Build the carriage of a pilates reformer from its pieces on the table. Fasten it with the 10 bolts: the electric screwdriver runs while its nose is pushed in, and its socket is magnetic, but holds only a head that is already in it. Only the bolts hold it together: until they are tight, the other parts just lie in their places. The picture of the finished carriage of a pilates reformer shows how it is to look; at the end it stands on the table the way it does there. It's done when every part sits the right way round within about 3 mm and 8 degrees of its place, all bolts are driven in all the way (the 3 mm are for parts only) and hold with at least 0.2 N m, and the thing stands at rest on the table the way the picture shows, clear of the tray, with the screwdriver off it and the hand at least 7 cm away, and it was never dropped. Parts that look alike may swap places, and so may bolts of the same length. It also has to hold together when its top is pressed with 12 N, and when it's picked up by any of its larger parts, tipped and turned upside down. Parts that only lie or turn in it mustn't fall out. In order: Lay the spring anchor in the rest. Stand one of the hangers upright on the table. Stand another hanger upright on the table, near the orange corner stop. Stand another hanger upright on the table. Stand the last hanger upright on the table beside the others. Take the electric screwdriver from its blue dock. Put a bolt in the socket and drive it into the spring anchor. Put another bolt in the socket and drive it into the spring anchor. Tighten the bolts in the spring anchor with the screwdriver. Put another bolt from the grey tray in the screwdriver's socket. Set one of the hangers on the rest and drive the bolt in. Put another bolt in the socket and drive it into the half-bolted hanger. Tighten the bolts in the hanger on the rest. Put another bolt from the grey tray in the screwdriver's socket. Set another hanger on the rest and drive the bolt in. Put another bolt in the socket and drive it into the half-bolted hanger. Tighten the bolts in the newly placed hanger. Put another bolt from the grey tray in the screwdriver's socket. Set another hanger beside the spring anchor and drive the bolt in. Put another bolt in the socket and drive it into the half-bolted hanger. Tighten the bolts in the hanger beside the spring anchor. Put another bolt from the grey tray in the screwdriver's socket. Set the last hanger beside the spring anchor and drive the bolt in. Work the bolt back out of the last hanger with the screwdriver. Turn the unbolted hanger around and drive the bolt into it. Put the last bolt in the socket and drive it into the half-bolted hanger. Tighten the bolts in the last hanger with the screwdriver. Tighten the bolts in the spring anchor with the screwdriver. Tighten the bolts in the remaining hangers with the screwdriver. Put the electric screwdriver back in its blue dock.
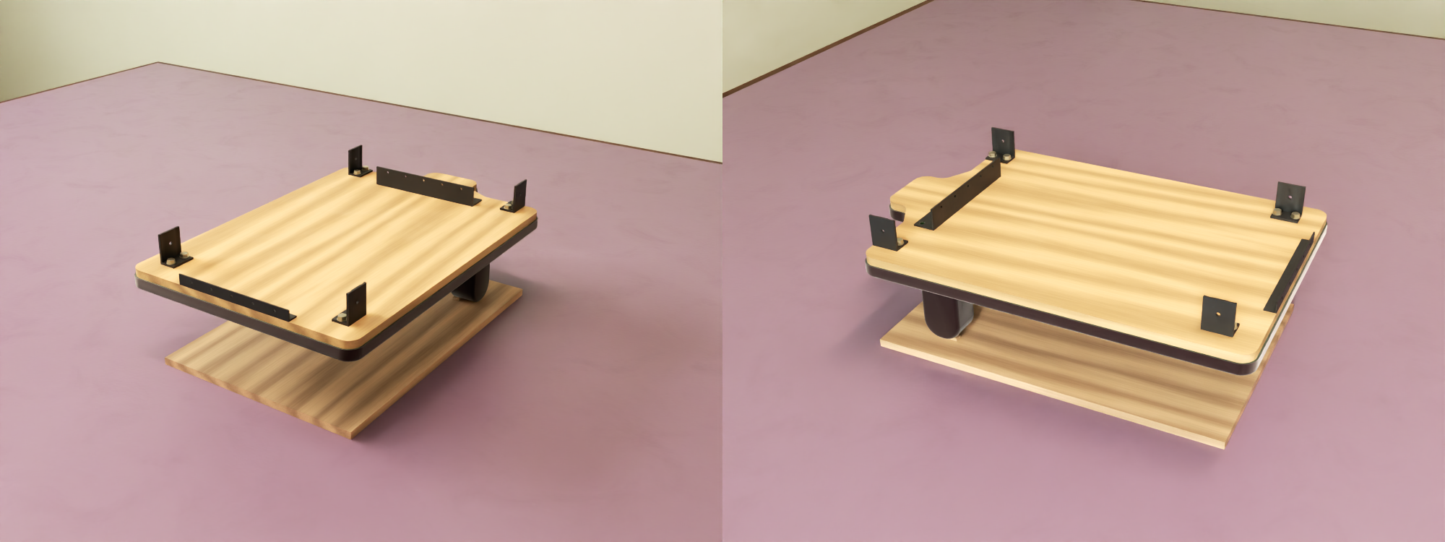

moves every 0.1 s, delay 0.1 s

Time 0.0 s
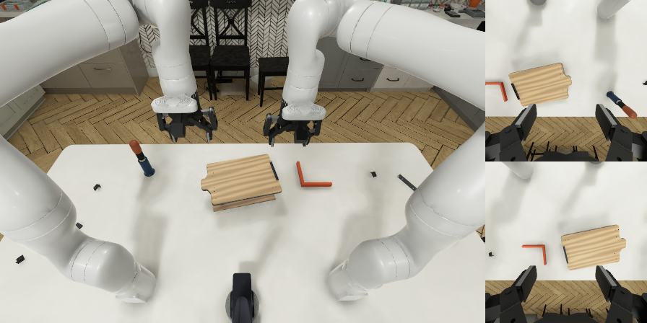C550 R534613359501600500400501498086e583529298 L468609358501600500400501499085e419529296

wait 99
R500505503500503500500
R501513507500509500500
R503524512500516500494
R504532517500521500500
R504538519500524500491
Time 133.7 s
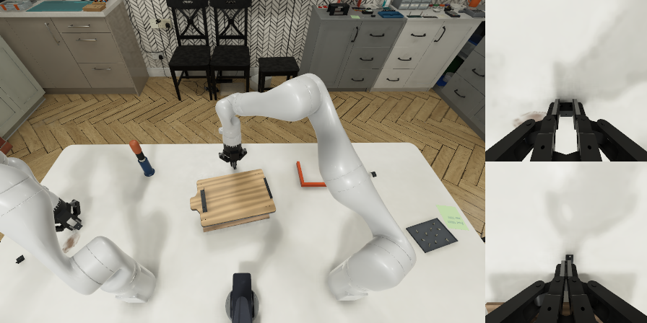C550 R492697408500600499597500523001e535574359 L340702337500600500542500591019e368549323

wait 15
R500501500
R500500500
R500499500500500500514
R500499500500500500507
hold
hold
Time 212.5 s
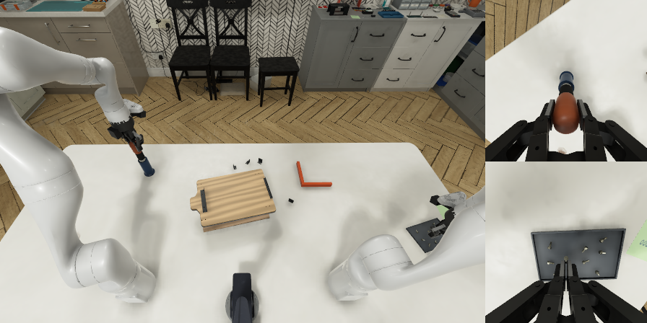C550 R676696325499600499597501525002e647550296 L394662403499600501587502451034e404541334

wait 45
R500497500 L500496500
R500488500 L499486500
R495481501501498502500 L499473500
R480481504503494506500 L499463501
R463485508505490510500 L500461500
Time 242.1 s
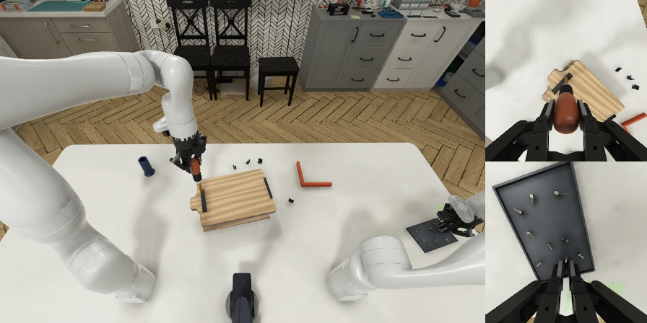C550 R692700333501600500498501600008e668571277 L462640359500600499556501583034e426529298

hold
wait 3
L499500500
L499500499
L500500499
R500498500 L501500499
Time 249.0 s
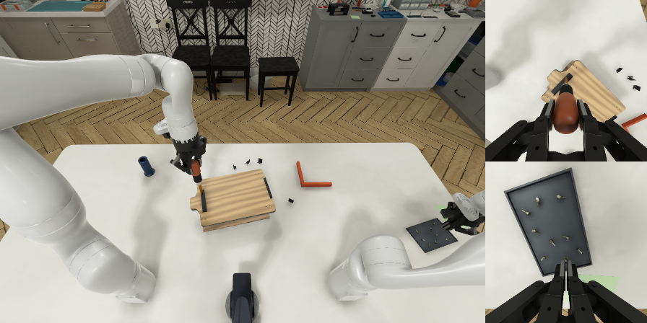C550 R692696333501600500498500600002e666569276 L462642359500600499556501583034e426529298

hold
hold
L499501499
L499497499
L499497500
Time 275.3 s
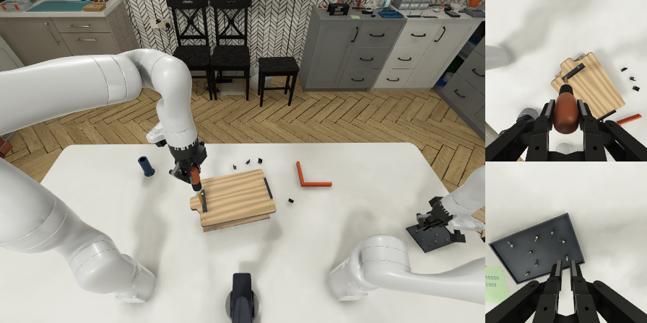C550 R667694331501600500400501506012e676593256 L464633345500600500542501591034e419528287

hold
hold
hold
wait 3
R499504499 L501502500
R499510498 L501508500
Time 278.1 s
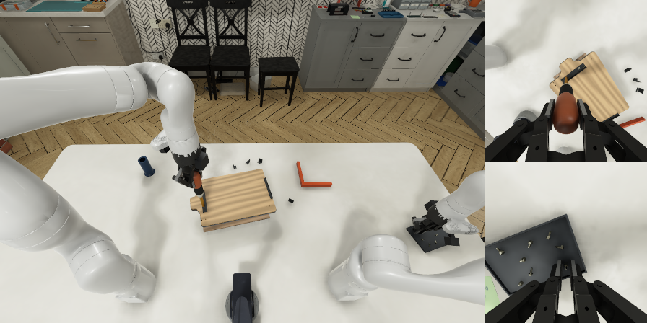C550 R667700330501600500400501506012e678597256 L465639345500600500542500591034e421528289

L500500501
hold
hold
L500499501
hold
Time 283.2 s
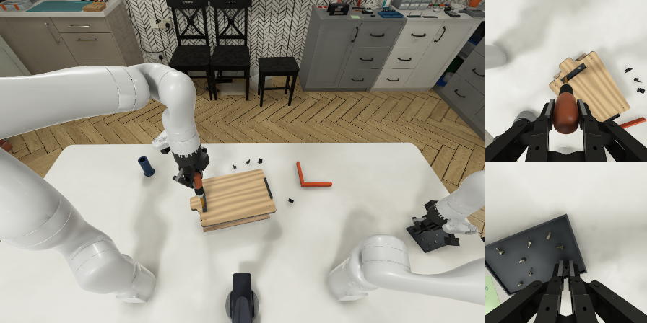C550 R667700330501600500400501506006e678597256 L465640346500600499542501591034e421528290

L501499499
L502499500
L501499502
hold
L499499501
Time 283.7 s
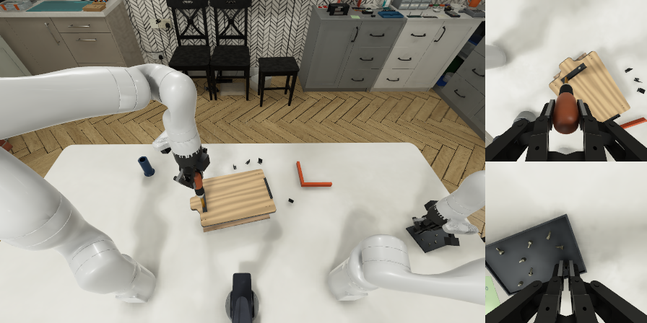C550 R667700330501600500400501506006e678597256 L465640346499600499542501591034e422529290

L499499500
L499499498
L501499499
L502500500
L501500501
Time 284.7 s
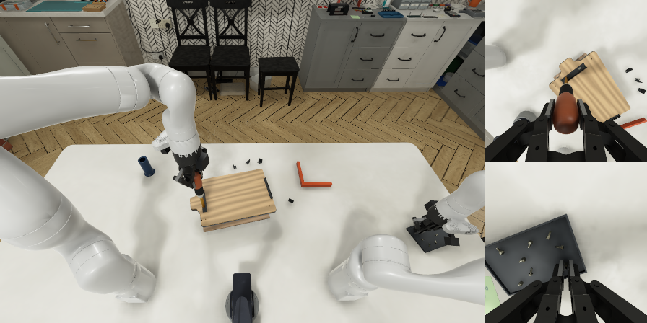C550 R667700330501600500400501506006e678597256 L465641346500600499542501591034e421528290

L501500500
hold
hold
hold
hold
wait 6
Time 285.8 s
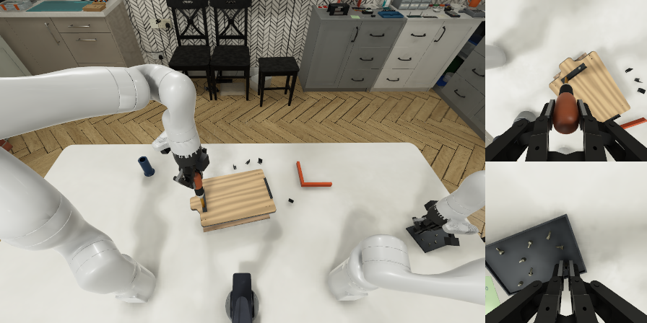C550 R667700330501600500400501506006e678597256 L465641346500600499542501591034e421529290

hold
hold
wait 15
L500501500
L500503500
L500504500
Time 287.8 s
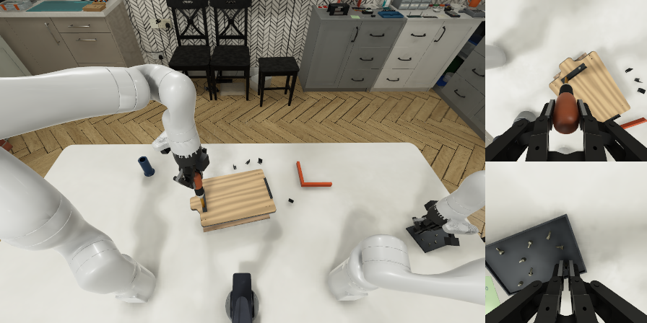C550 R667700330501600500400501506006e678597256 L465641346500600499542501591034e421529290

L500505500
hold
L500505499
L500505499
L500505499
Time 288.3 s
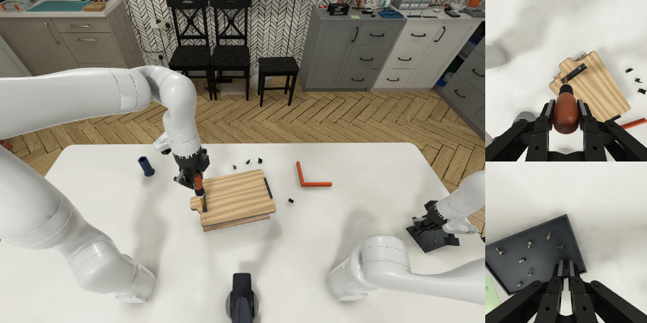C550 R667700330501600500400501506006e678597256 L465642346500600499542501591034e422529290

L500505500
L500506500
hold
L499505499
L499505499
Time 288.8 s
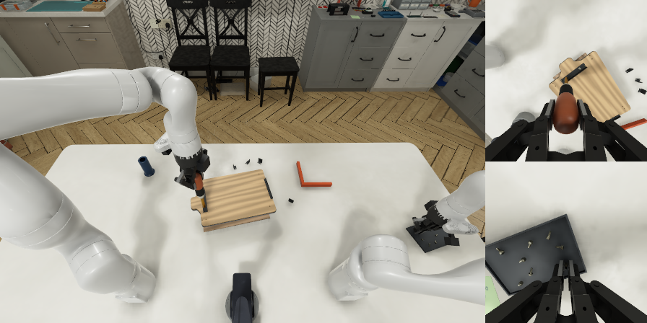C550 R667700330501600500400501506006e678597256 L465642346500600499542501591034e422529291

hold
L500504499
hold
L499500499
L499495499
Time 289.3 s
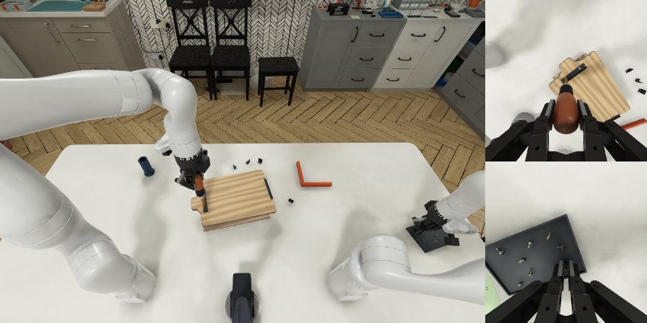C550 R667700330501600500400501506006e678597256 L466643346500600500542500591034e422529291

L499495499
hold
R501500497 L500497499
R503499495
R503500495
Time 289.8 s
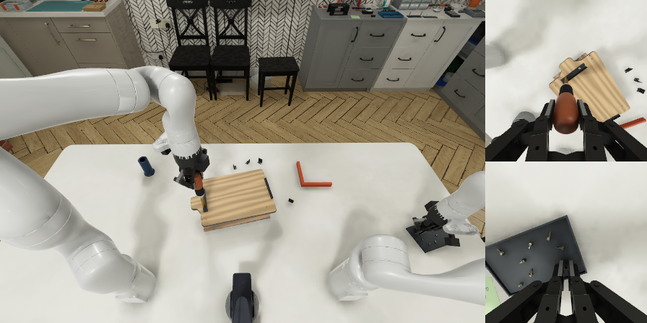C550 R667700330501600500400501506006e677597256 L465641346500600500542500591034e421528290

R503501497
hold
R500501499500500500514
R499501499500500500506
hold
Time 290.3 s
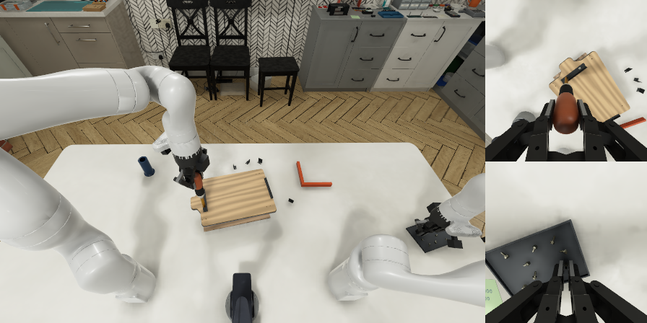C550 R668700328501600501400501506006e677597254 L465641346500600500542500591034e421528290

R500501500
hold
hold
hold
hold
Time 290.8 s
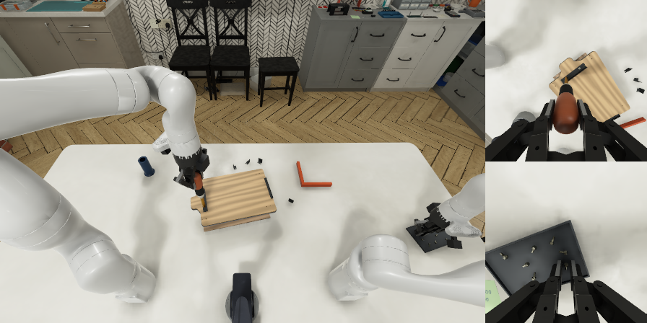C550 R668700328501600501400501506012e677597254 L465641346500600500542500591034e421528290

hold
hold
hold
hold
hold
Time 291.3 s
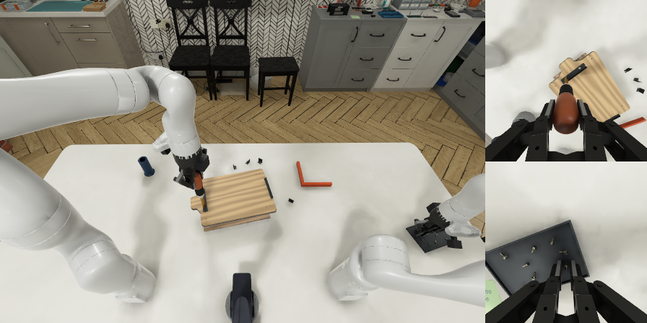C550 R668700328501600501400501506012e677597254 L465641346500600500542500591034e421528290

hold
hold
hold
hold
hold
hold
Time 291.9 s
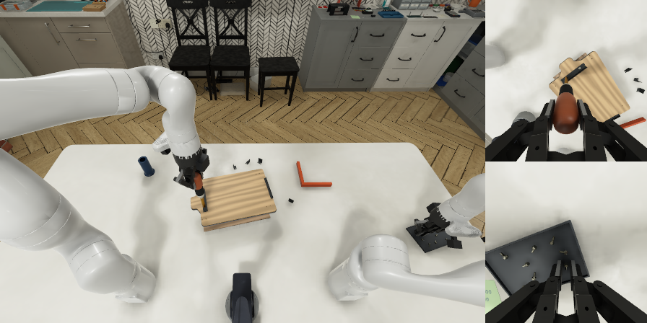C550 R668700328501600501400501506012e677597254 L465641346500600500542500591034e421528290

hold
hold
hold
hold
hold
hold
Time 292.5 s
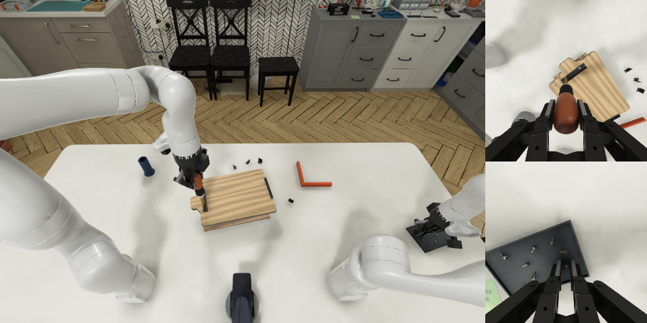C550 R668700328501600501400501506012e677597254 L465641346500600500542500591034e421528290

hold
hold
hold
hold
hold
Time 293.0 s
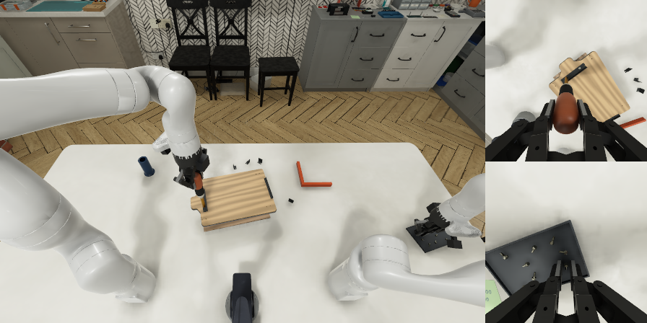C550 R668700328501600501400501506012e677597254 L465641346500600500542500591034e421528290

hold
hold
hold
hold
L500503501
L501506501
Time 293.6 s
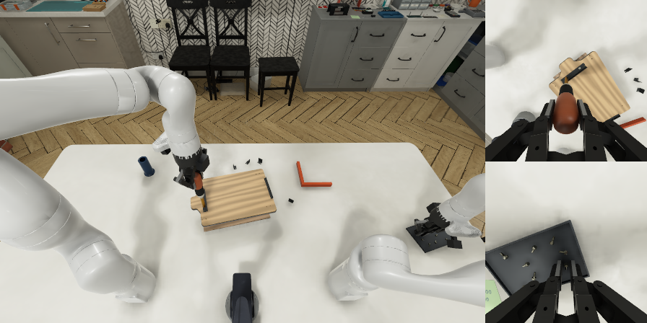C550 R668700328501600501400501506012e677597254 L465641346500600500542500591034e421528290

L501507501
L501506500
L500505500
hold
L499504499
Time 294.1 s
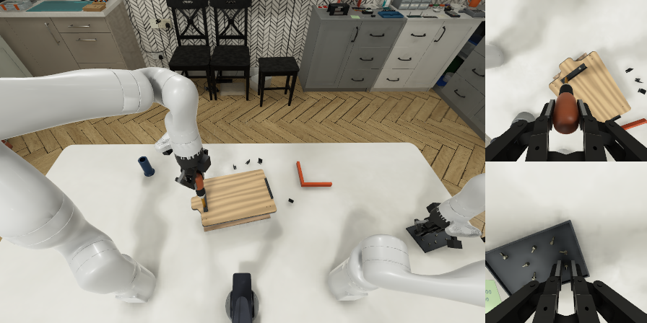C550 R668700328501600501400501506012e677597254 L466643346499600500542501591034e422529291

L499504499
hold
L500504499
L500504500
hold
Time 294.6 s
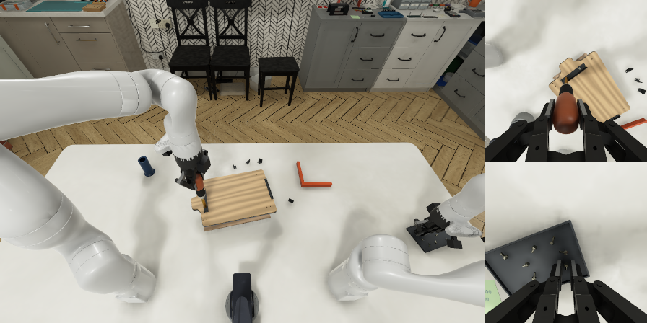C550 R668700328501600501400501506012e677597254 L466643346500600500542500591034e422529291

L499503500
hold
L499500500
L500495500
L500493500
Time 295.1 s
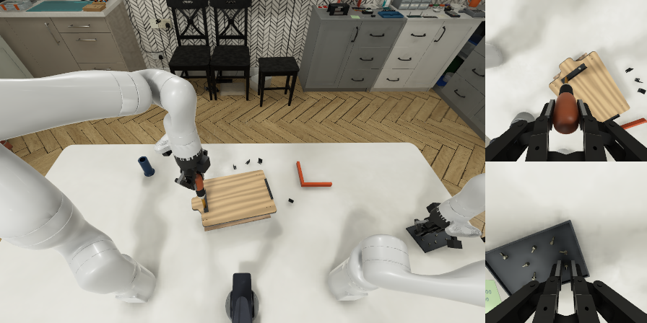C550 R668700328501600501400501506012e677597254 L466643346500600500542500591034e422529291

L500494500
hold
hold
hold
hold
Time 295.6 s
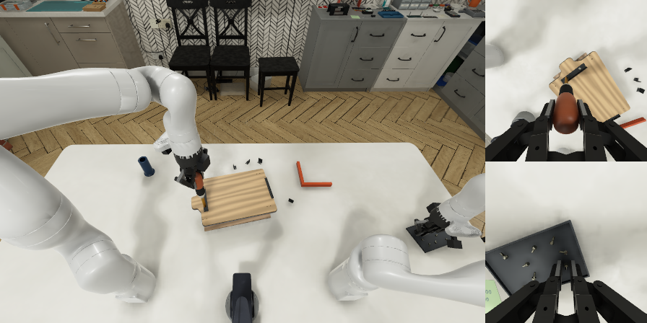C550 R668700328501600501400501506012e677597254 L466642346500600500542500591034e422529290

hold
hold
hold
hold
hold
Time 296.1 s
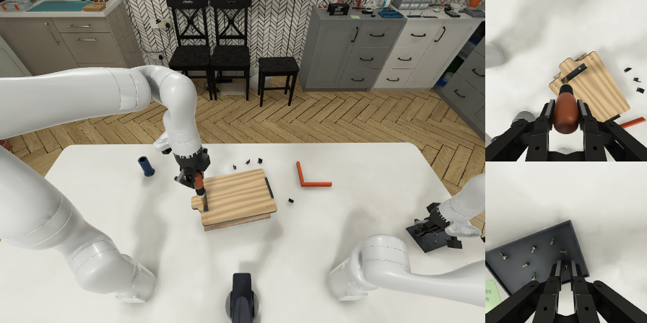C550 R668700328501600501400501506012e677597254 L466641346500600500542500591034e422529290

hold
hold
hold
hold
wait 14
L500501500
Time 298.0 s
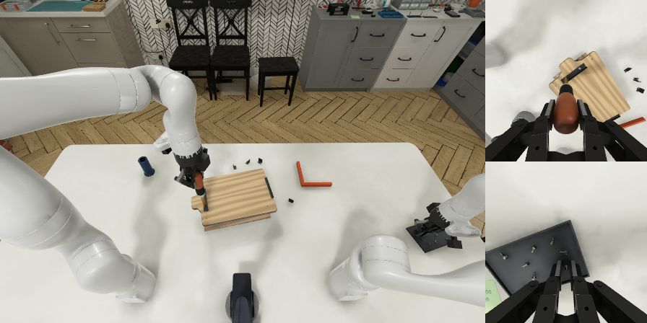C550 R668700328501600501400501506012e677597254 L466641346500600500542500591034e422529290

L500504500
L500508501
L500508501
L500506500
hold
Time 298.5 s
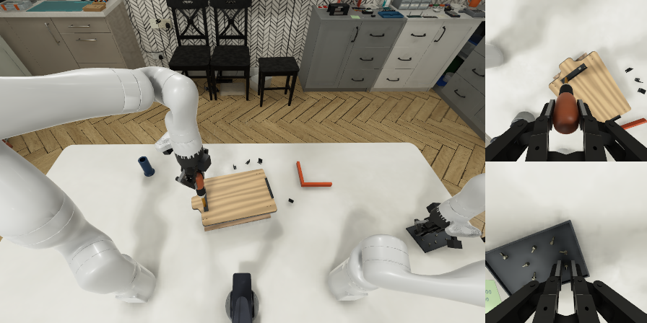C550 R668700328501600501400501506012e677597254 L466642347500600499542501591034e423529291

hold
L500505499
hold
L499505499
L499504499
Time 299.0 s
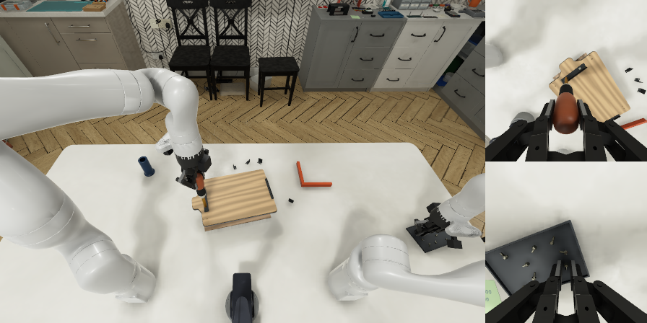C550 R668700328501600501400501506012e677597254 L466643346500600500542500591034e423529291

L499499499
L500495499
L500496499
L500496500
hold
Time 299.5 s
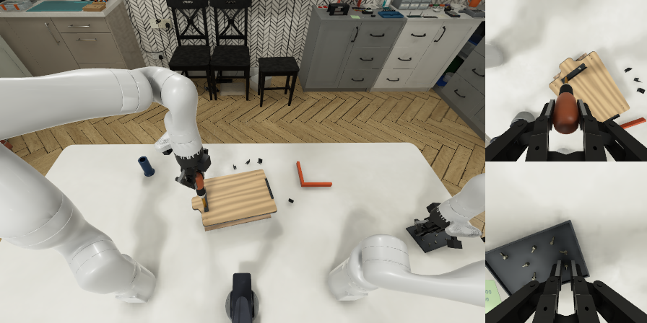C550 R668700328501600501400501506012e677597254 L466642346500600500542500591034e422529291

hold
hold
hold
hold
hold
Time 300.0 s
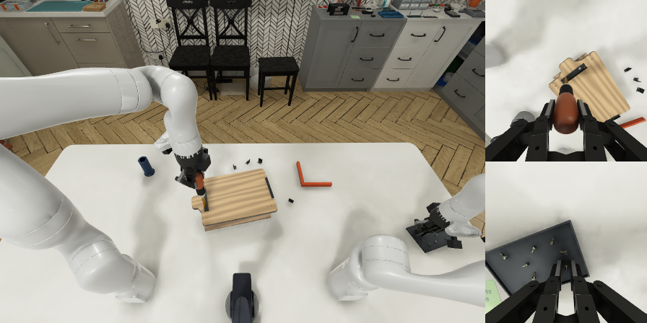C550 R668700328501600501400501506012e677597254 L466642346500600500542500591034e422529291

hold
hold
hold
hold
hold
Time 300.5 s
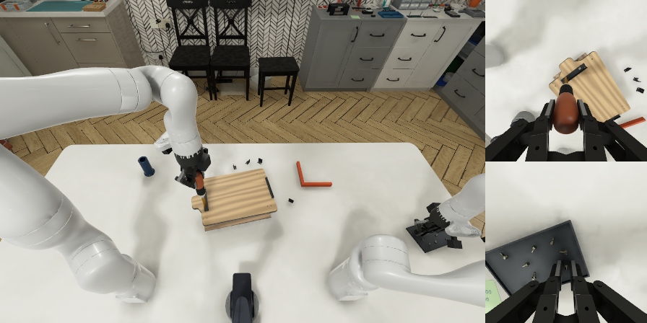C550 R668700328501600501400501506012e677597254 L466641346500600500542500591034e422529290

hold
hold
hold
hold
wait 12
L500500500
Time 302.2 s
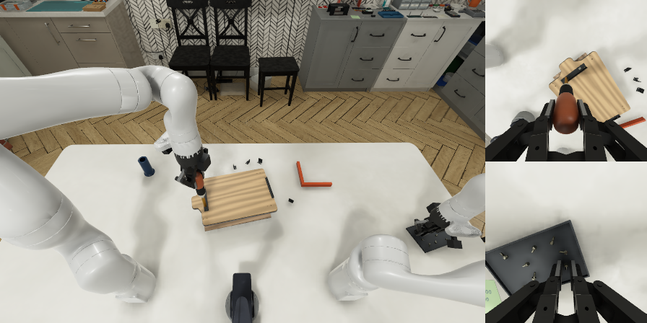C550 R668700328501600501400501506012e677597254 L466641346500600500542500591034e422529290

L500504500
L501508501
L501508501
hold
L500502500
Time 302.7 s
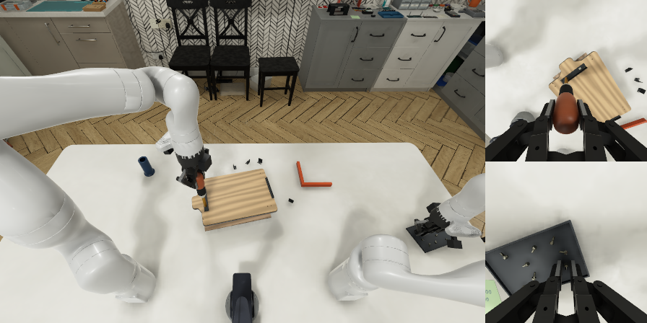C550 R668700328501600501400501506012e677597254 L467643347500600499542501591034e423529292

L500497499
L500497499
L500498500
L500498500
L500498500
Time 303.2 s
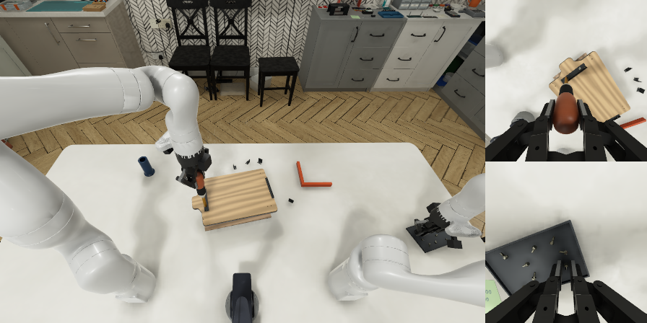C550 R668700328501600501400501506012e677597254 L467642347500600500542500591034e422529291

hold
hold
hold
hold
hold
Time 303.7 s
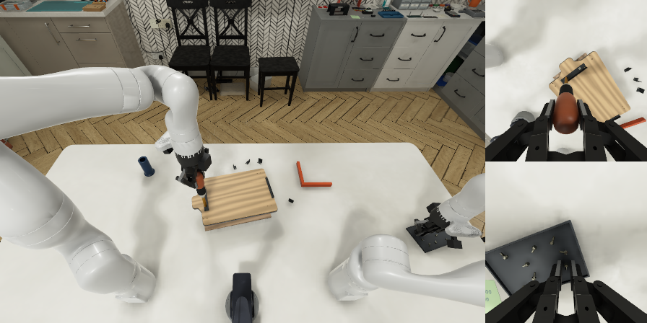C550 R668700328501600501400501506012e677597254 L466642346500600500542500591034e422529291

hold
hold
hold
hold
hold
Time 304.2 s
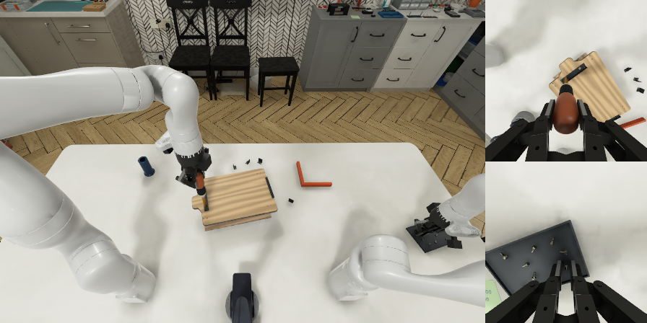C550 R668700328501600501400501506012e677597254 L467642347500600500542500591034e422529291

hold
hold
hold
hold
hold
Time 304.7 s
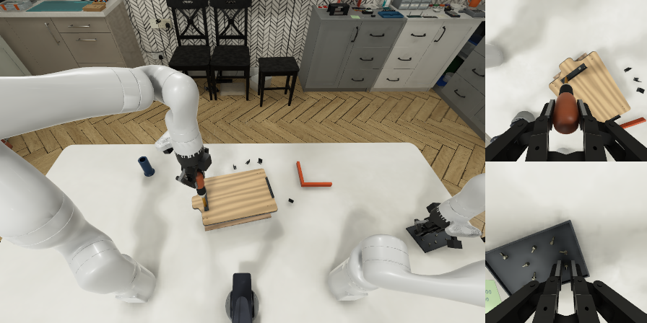C550 R668700328501600501400501506012e677597254 L467642347500600500542500591034e422529291

hold
hold
hold
hold
hold
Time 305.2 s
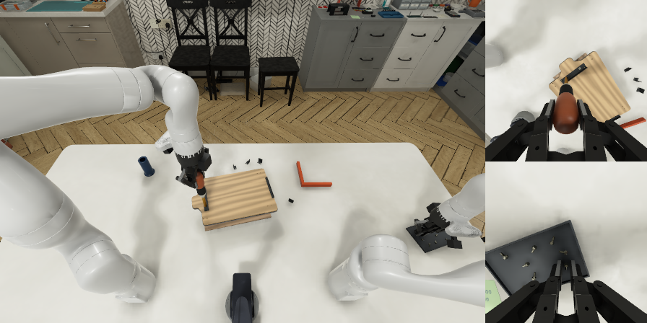C550 R668700328501600501400501506012e677597254 L467642347500600500542500591034e422529291

hold
hold
L500503500
L500508500
L500508500
